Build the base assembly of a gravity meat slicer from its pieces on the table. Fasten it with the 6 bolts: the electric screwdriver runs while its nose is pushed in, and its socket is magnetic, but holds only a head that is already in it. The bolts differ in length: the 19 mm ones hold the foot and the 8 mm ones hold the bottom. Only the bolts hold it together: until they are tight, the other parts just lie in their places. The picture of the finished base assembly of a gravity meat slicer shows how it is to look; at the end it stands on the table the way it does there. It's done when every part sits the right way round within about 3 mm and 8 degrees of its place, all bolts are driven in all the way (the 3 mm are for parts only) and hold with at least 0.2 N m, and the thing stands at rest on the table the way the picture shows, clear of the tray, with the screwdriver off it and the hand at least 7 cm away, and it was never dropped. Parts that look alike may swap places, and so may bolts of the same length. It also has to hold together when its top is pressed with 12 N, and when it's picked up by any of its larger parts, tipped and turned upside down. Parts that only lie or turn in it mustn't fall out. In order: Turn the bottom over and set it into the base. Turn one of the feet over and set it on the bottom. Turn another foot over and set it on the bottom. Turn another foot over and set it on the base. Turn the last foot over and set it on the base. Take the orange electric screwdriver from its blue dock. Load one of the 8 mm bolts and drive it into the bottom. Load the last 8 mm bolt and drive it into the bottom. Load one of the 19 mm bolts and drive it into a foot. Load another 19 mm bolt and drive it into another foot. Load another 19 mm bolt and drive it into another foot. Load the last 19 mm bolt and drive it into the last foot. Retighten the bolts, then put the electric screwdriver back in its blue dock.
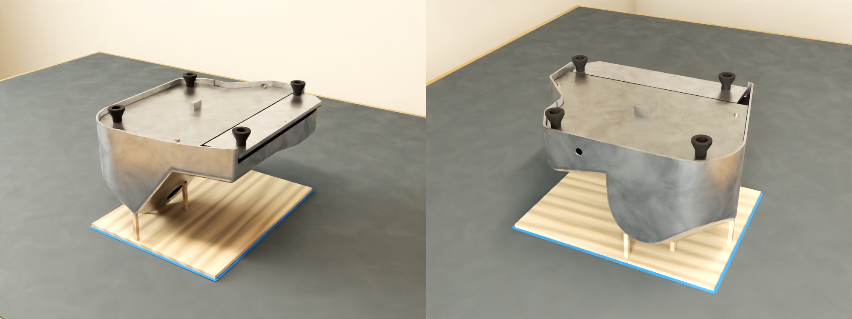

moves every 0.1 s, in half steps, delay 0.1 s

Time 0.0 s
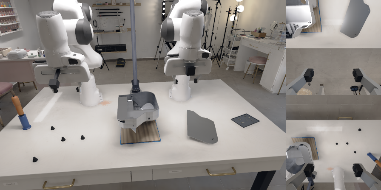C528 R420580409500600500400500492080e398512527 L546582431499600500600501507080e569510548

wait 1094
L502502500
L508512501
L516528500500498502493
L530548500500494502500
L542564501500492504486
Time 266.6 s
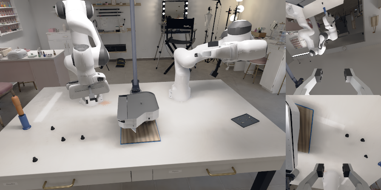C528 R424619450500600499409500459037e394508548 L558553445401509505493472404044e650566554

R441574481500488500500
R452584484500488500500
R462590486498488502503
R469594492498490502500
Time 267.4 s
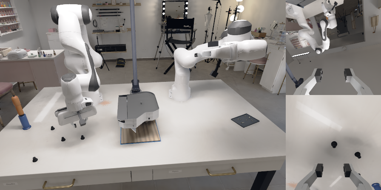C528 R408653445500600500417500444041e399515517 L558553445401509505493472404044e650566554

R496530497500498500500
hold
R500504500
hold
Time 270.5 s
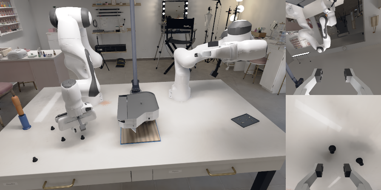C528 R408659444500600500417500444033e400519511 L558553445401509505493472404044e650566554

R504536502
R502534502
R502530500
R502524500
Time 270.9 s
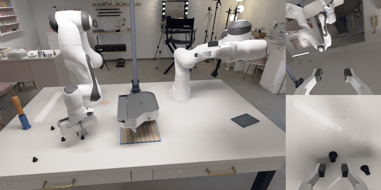C528 R408667444500600500417500444032e401523504 L558553445401509505493472404044e650566554

R500518500
hold
hold
hold
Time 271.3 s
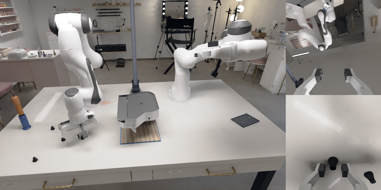C528 R408670444500600500417500444032e401524502 L558553445401509505493472404044e650566554

R500500500500500500467
hold
hold
hold
hold
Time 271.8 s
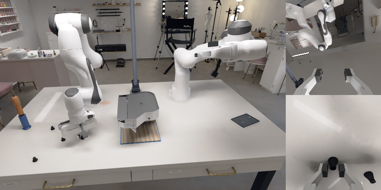C528 R408670444500600500417500444013e401524502 L558553445401509505493472404044e650566554

hold
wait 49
L500500500502500500500
L494506499506502499500
L483516496512504499500e492484487
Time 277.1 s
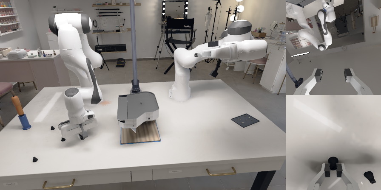C528 R408670444500600500417500444012e401524502 L558554445401509505493473404044e650566554

L473528493522508497500
L465538492532510496500e486474467
L455548493540512495500e481470458
L447556494548514494500e474464449
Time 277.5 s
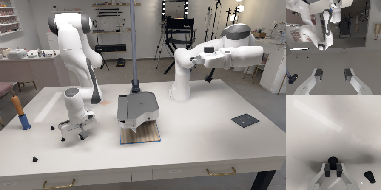C528 R408670444500600500417500444012e401524502 L550562443402509515485496401044e647560547

L445564495555516491500e465460442
L441566497561516487500e456452437
L439566497566516482500e446448434
L441564497568516480500e433444434
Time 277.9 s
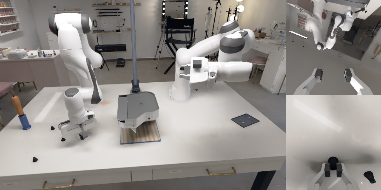C528 R408670444500600500417500444012e401524502 L539574443404507528476536410044e641554537

L447556494570512475500e422440437
L449542492569510473500e413438444
L452526490567506470500e402436454
L458506487560504466500e395436468
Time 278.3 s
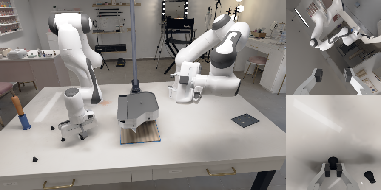C528 R408670444500600500417500444012e401524502 L526585441409505541482584449044e620538521

L466492482554498463500e400438486
L474490481546492460500e414446502
L484494482539484455500
L494500481536478451500
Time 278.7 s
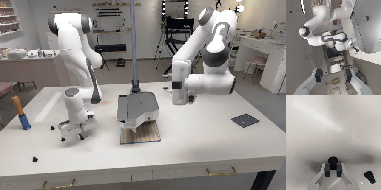C528 R408670444500600500417500444012e401524502 L521584437410517540512598484044e601526521

L500504480534474451500
L506508481534470451500e441464531
L512510484539466455500
L523512491544460460500e442468537
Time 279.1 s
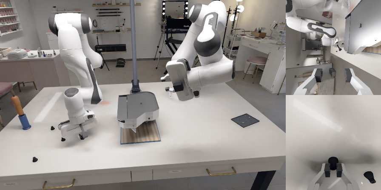C528 R408670444500600500417500444012e401524502 L522585433412539529545587519044e590519527

L536516500548454466500
L545510509551450474500e443472547
L556504511552446482500
L560486513547446490500
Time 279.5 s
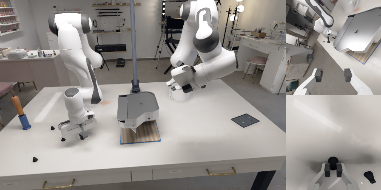C528 R408670444500600500417500444012e401524502 L531587434413548513544561566044e578513537

L561480521538454499500
L554478530524470511500e478488547
L543484537508488519500
L538486544497498527500
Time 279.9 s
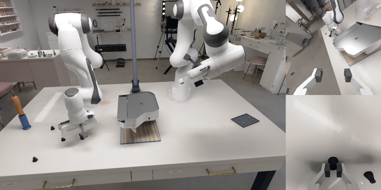C528 R408670444500600500417500444012e401524502 L543583440409541500522548585044e573510547

L531486543489502528500e510496519
L527486539485502526500
L524484535485502526500
L522482530487502526500e513498510
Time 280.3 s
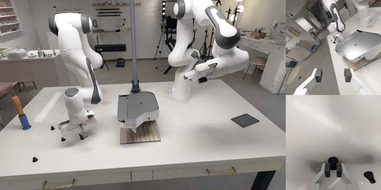C528 R408670444500600500417500444012e401524502 L549579448403523496511559580044e574509551

L519482526487500524500
L517482524488500520500
L517484520488498518500
L514486516490498515500e513500506
